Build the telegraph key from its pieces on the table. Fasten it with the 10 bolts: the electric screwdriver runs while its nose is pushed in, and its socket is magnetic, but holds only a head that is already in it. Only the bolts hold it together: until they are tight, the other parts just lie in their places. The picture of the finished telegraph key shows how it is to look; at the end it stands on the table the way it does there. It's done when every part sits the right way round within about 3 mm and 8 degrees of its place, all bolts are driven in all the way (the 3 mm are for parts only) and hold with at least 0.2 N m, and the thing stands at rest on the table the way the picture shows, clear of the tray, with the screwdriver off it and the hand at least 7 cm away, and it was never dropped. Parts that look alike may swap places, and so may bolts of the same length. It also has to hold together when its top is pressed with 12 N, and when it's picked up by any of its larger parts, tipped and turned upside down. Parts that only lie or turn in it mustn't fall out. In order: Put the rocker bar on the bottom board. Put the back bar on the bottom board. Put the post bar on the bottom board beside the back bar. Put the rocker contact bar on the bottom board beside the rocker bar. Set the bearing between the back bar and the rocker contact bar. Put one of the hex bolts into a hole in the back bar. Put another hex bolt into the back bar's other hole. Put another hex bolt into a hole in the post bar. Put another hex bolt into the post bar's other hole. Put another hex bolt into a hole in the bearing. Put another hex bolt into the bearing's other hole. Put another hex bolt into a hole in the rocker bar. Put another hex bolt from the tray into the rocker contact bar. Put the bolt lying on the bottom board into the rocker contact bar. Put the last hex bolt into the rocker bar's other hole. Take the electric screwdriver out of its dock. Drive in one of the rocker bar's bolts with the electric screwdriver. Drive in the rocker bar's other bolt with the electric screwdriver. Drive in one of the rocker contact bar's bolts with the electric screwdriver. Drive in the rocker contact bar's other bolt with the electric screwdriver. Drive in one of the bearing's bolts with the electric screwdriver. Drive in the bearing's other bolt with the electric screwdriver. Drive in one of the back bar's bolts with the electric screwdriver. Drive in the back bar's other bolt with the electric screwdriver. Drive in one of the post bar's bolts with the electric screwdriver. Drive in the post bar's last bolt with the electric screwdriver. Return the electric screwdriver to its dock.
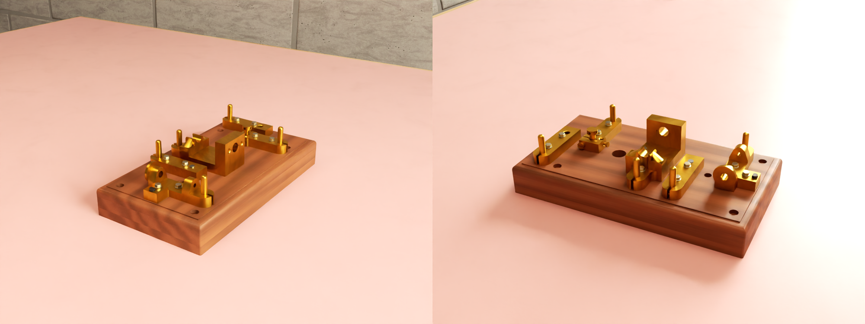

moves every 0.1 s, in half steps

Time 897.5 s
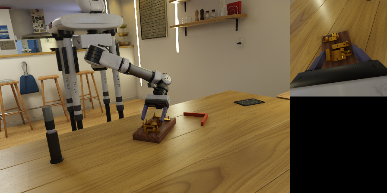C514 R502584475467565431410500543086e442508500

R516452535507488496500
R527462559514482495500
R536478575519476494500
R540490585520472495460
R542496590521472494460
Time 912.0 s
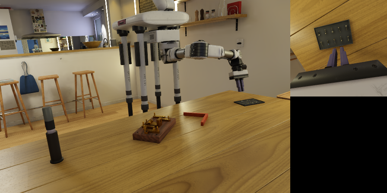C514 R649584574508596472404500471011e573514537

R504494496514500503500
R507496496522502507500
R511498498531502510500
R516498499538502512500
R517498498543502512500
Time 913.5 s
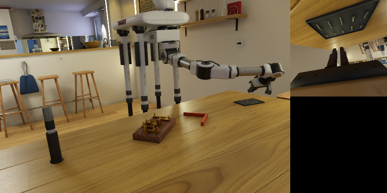C514 R661584570481561577403500476011e584543543

R506512497513500502500
R501512499506500500500
hold
hold
hold
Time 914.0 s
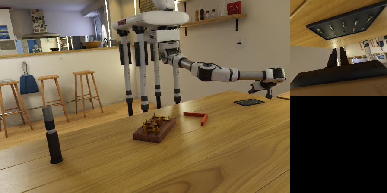C514 R662586570481556581403501477011e586545545

hold
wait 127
R500508500
R500530500
R500546500501498501500
R500542500
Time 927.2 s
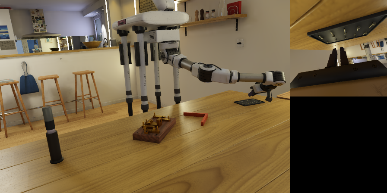C514 R662591570480556581403500476011e587547546

R500530500
R499518499
R500512500
R500508500
R500506500
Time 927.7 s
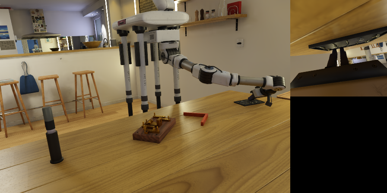C514 R662597570480556581403500476011e588549548

hold
R500502500500500500497
hold
R500500500500500500507
hold
hold
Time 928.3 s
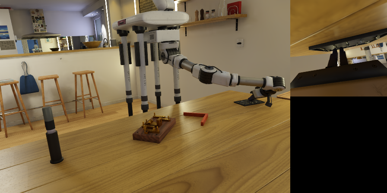C514 R662597570480556581403500476008e588549548

R500500500500500500497
hold
hold
hold
hold
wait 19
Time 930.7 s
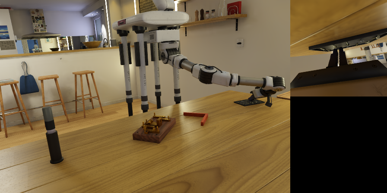C514 R662597570480556581403500476006e588549548

R500490500
R500476500
R500462500499500499500
R494452497497502500500
R477448486493508498500
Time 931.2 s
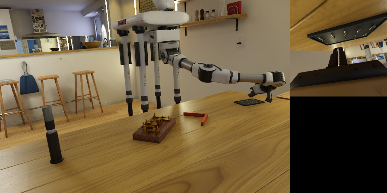C514 R661590570481557580403500476006e586546546

R456452478487514498500
R436458466483522496500
R423466457479526498500
R417474451477530499500
R417480454477530499500
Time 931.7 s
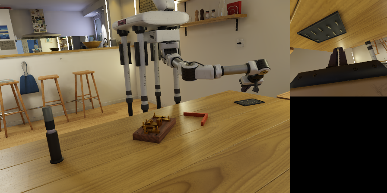C514 R644579560498570571400500497006e556541534

R416486452476530500500
R416490449476530503500
R412494448476530506500
R409494448476530506500
R408494449474530507500
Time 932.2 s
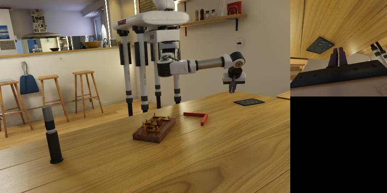C514 R620577547514585551403500526006e524532534

R409496450476530509500
R410498452477530510500
R409500453477530510500
R409502453477530513500e423468537
R412504453478530515500
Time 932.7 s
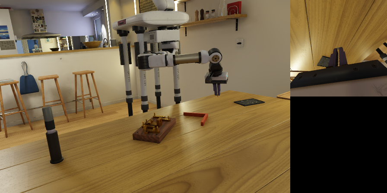C514 R598576535517594528413501550006e499523542

R412504453479530516500
R410500452481532518500
R409498450481532520500
R408498449481530520500e460468534
R409500450483530520500
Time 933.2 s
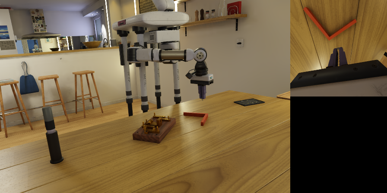C514 R571576520505600504434500575006e485513553

R412504451483530520500
R412504451485530522500
R412500451486532523500
R410500452488532525500
R410504458489530524500
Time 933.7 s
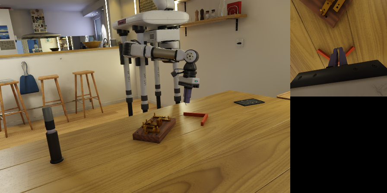C514 R546577507483598492459500591006e480505558

R407506455490530525500
R406506450492530527500
R414508454493530525500
R424512461495526521500e510504491
R443518470496520517500
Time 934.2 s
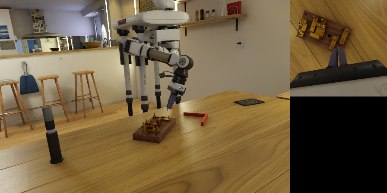C514 R524579496462592493483500599006e482503558

R461526478498514513500
R481526485498508507500
R493522493500502503500
R500512497
hold
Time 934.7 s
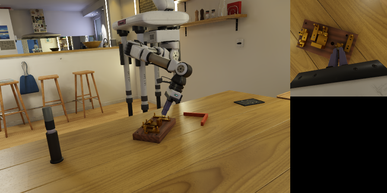C514 R517585491454589496492500600006e484506555

hold
hold
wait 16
R500504500
R499506499
R500506497501500499500
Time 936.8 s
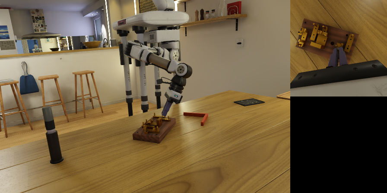C514 R517586491454589496492500600006e484506555

R501506499
R500506500
hold
R500502500
R500502500
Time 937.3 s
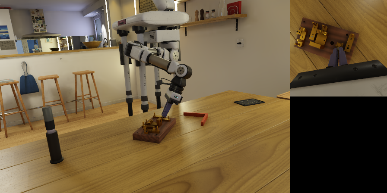C514 R517587491455589496492500600006e484507555

R500504500
R500504500
R500504500
R500506500
R500506500
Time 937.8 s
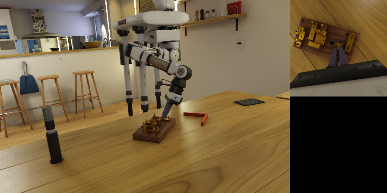C514 R517588491455589496492500600006e484508555

R500504500
R500502500
hold
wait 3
Re504484499
hold
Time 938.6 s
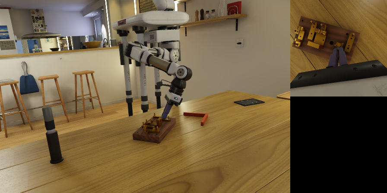C514 R517589491455589496492500600006e484507554

hold
hold
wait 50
R500500500500500500505
R500500500500500500504
hold
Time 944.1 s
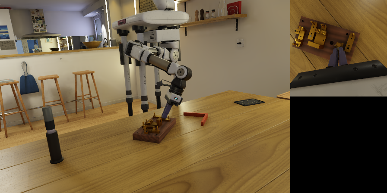C514 R517589491455589496492500600009e484506554

R500494500
R500482500
R504470502499498499500
R512460508499496496500
R533460519502488490500
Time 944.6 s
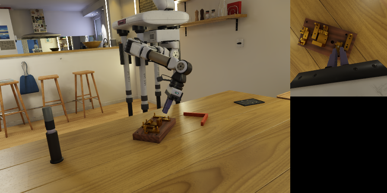C514 R519581492457590495489501599010e484502556

R557468530504478483500
R576478539505472479500
R584484548507468475500
R588488549508466473500
R591488550510466475500
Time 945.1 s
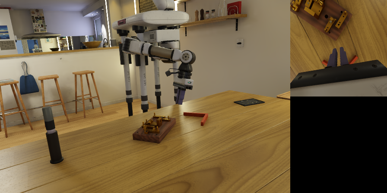C514 R541576504479597491462500592010e480501560

R594492550512466475500
R594496550515466475500
R594498550515466475500
R592498551517464477500
R590500551518464478500e523542471
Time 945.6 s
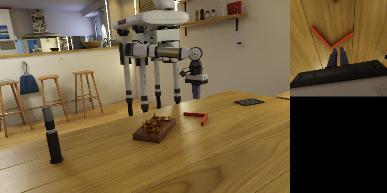C514 R566575518502600502433500575010e483507556

R590502551519466480500
R588504552522466480500
R587502554524464481500
R588500555523464484500
R590500554523466487500
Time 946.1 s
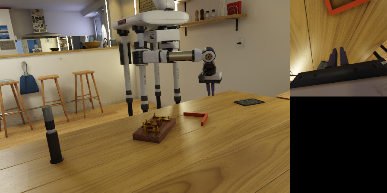C514 R590575532514596525413500549010e494517545

R590500551525466488500
R590498548526466490500e584542459
R591498547526466490500
R593500548527466491500
R590500551527466494500
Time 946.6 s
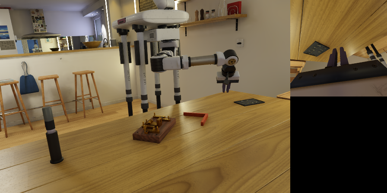C514 R615575546509585552402500518010e518527535

R588498552526466496500
R588502552527466497500
R587506551527466500500e629534496
R587510551525466501500
R585512552524468503500
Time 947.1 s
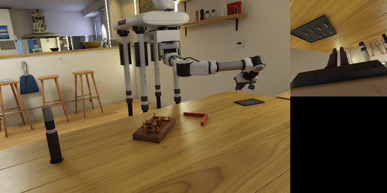C514 R639576560489569572401500485010e553535532

R583514549522470504500
R576522542521472505500
R558530531517478504500e604506540
R536536519511486503500
R518534508504494502500
